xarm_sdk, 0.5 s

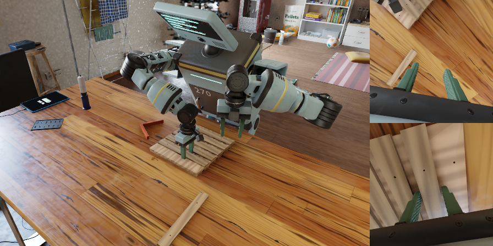R 374 48 30, 0 0 -100, 100 -4 0, 42. L 432 280 268, -1 0 -100, -49 87 0, 50. Base. Camera 1188 642 818, -68 -51 -53, -60 80 1
right.set_servo_cartesian([374.1, 47.9, 30.0, -179.9, -0.1, 87.5])
right.set_gripper_position(323)
left.set_servo_cartesian([431.8, 280.1, 268.1, -180.0, -0.4, -150.5])
left.set_gripper_position(389)
base.move(0.0, 0.0, 0.0)

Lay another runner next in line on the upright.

right.set_servo_cartesian([375.6, 45.8, 55.9, -179.9, -0.1, 87.6])
right.set_gripper_position(429)
base.move(-0.1, 0.0, 0.0)
